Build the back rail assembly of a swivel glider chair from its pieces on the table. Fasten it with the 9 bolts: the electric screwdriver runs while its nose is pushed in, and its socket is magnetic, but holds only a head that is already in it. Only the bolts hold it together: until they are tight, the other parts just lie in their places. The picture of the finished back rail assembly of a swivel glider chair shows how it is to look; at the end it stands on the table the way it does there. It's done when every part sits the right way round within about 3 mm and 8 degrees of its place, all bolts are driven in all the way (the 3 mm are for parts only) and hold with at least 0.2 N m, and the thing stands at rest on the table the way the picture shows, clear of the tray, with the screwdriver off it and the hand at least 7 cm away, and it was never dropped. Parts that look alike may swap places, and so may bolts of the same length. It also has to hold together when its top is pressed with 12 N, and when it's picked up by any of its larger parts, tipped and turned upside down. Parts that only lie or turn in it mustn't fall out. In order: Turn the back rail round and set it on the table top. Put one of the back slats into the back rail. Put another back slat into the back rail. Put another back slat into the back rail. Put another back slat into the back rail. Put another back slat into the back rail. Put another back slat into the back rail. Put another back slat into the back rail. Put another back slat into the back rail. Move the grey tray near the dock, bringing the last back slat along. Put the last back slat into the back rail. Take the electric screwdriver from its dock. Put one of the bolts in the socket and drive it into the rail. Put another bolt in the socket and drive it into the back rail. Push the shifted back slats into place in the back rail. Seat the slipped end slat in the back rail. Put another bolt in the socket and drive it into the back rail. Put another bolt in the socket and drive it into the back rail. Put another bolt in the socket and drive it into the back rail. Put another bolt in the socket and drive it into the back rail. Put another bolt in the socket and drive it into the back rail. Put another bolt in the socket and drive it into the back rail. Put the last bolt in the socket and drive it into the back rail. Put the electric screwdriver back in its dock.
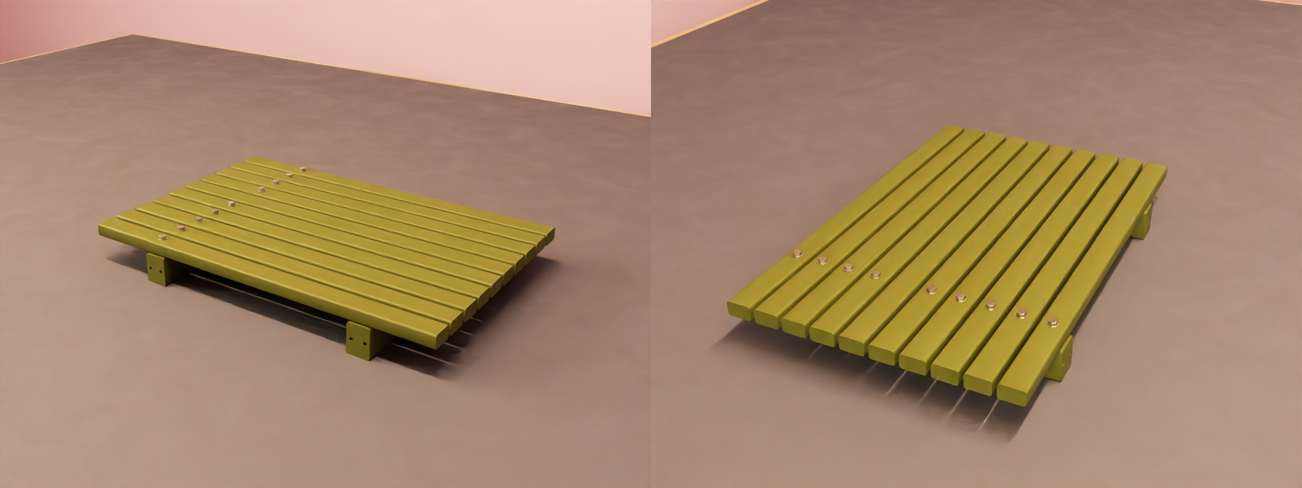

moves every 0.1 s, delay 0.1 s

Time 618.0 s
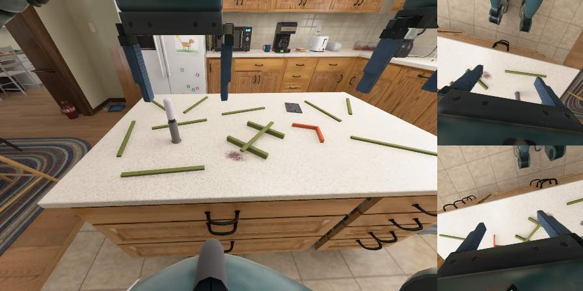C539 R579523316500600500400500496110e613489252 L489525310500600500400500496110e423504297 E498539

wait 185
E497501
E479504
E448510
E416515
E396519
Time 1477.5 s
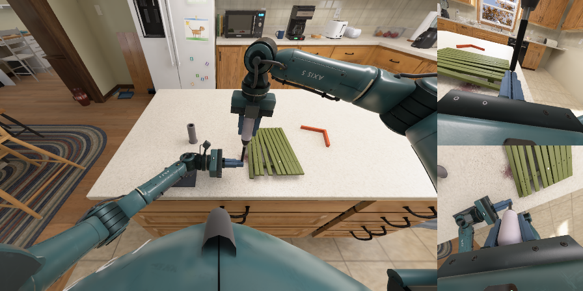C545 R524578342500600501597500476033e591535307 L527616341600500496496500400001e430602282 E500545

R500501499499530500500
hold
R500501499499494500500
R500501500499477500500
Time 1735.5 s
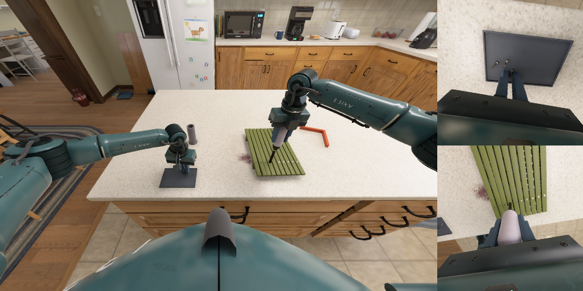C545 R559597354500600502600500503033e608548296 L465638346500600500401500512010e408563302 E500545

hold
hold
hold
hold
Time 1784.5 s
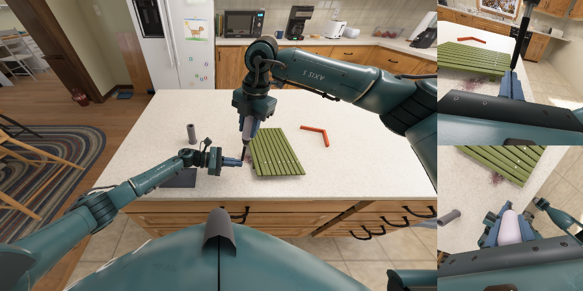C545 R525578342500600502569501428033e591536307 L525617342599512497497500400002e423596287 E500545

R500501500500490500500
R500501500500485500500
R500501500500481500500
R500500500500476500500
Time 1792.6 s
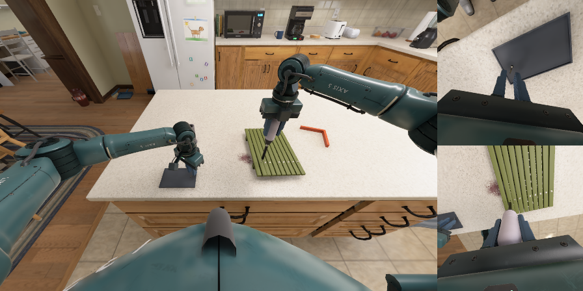C545 R549588352499600501600501504033e604541300 L474633342500600500420500560017e411564302 E500545

hold
L500500500500500500496
hold
hold
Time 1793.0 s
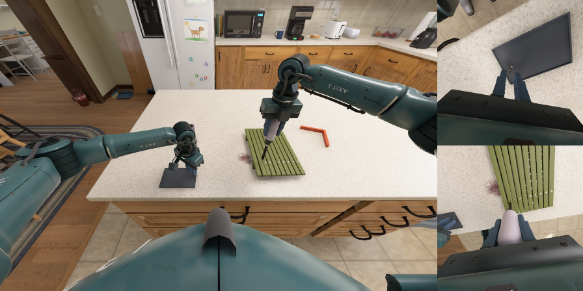C545 R549588352499600501600501504033e604541300 L474633342500600500420500560014e411564302 E500545

hold
hold
hold
hold
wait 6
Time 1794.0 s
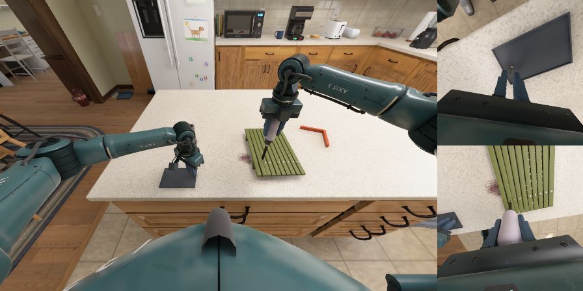C545 R549588352499600501600501504033e604541300 L474633342500600500420500560014e411564302 E500545

hold
hold
hold
hold
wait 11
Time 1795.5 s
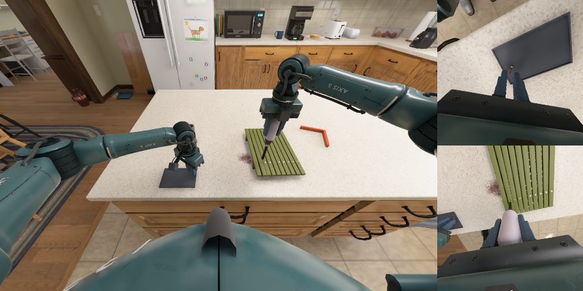C545 R549588352499600501600501504033e604541300 L474633342500600500420500560014e411564302 E500545

hold
hold
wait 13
R500501501
R501504501500501499500
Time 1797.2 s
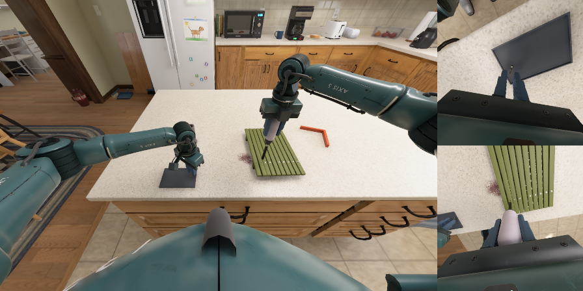C545 R549588352499600501600501504033e604541300 L474633342500600500420500560014e411564302 E500545

R501506501
R500505501
R500503501
hold
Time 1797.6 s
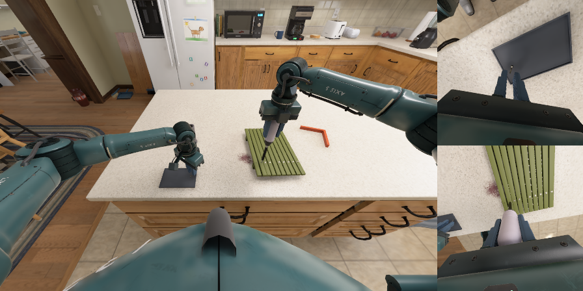C545 R549590353500600501600500503033e603541300 L474633342500600500420500560014e411564302 E500545

hold
hold
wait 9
R499498500
hold
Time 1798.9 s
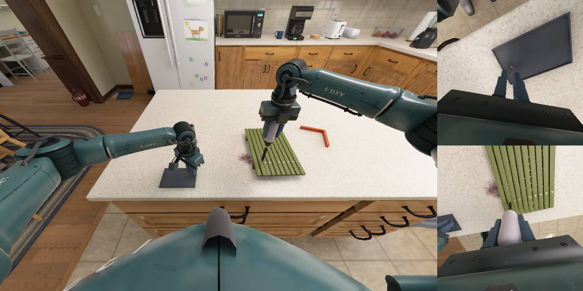C545 R549591353500600501600500503033e603542300 L474633342500600500420500560014e411564302 E500545

R499499500
R500501500
hold
R500501500
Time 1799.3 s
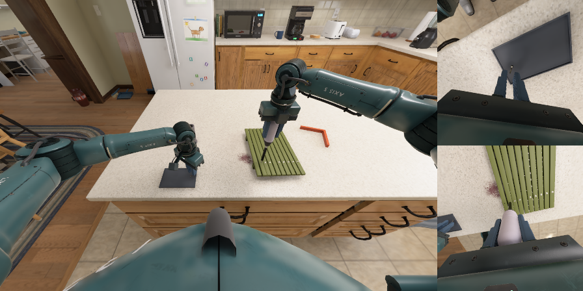C545 R549591353500600501600500503033e603542300 L474633342500600500420500560014e411564302 E500545

R500502500
R500503500
R500502500
R500501499
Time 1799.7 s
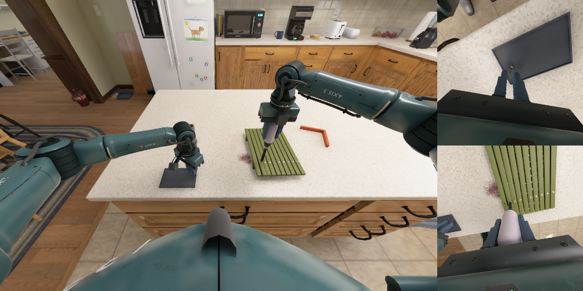C545 R549592353500600501600500503033e603542300 L474633342500600500420500560014e411564302 E500545

hold
hold
R500499500
hold
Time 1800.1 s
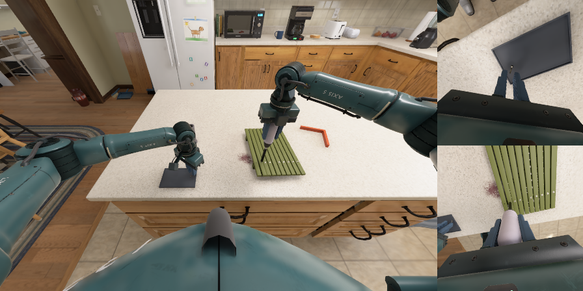C545 R549593353500600501600500503033e603543300 L474633342500600500420500560014e411564302 E500545

hold
hold
hold
hold
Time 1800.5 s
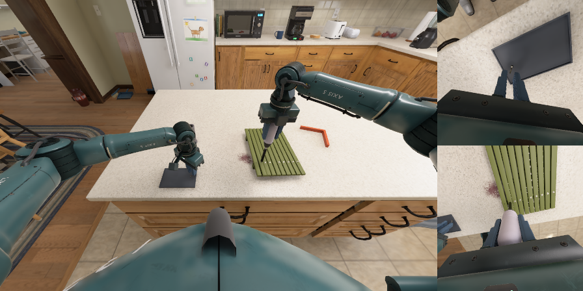C545 R549593353500600501600500503033e603543300 L474633342500600500420500560014e411564302 E500545

hold
hold
hold
hold
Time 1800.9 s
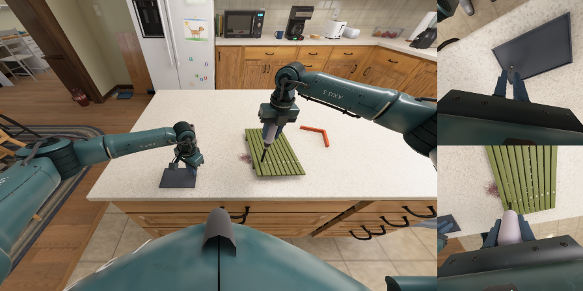C545 R549593353500600501600500503033e603543300 L474633342500600500420500560014e411564302 E500545

hold
R499499500
R498499500
R498499500
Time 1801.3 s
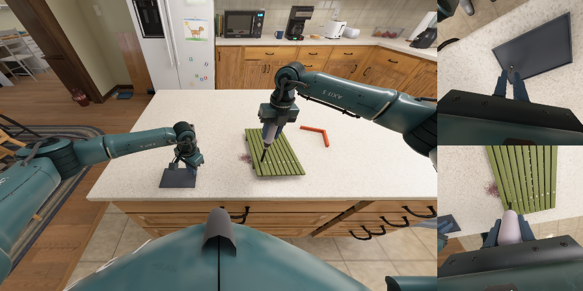C545 R549593353500600501600500503033e603543300 L474633342500600500420500560014e411564302 E500545

R498499500
hold
R500499499500500501500
hold
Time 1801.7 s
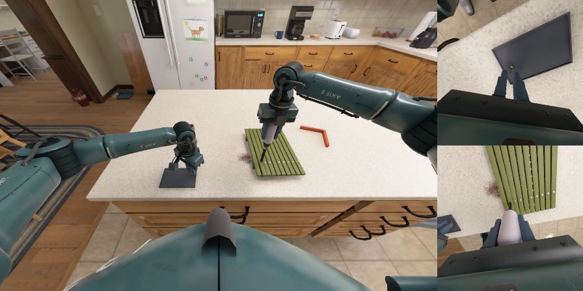C545 R548593353500600501600500503033e602542301 L474633342500600500420500560014e411564302 E500545

hold
R499499500
hold
hold
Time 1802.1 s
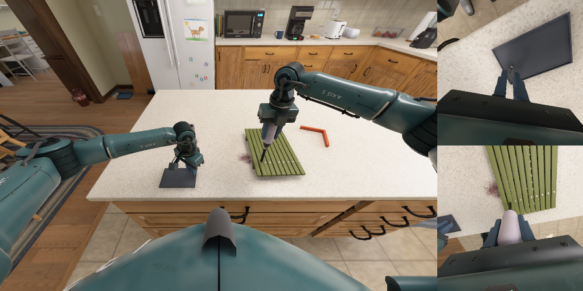C545 R548593353500600501600500503033e603543300 L474633342500600500420500560014e411564302 E500545

hold
hold
hold
hold
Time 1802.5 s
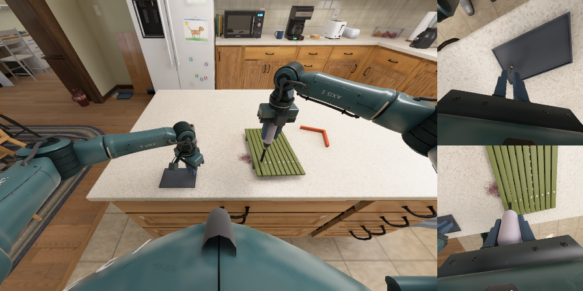C545 R548593353500600501600500503033e603543300 L474633342500600500420500560014e411564302 E500545

hold
hold
hold
hold
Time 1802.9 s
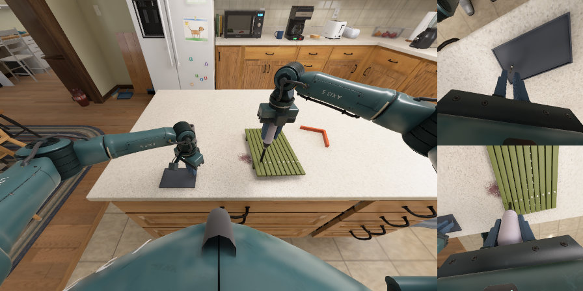C545 R548593353500600501600500503033e603543300 L474633342500600500420500560014e411564302 E500545

R499499500
hold
hold
hold
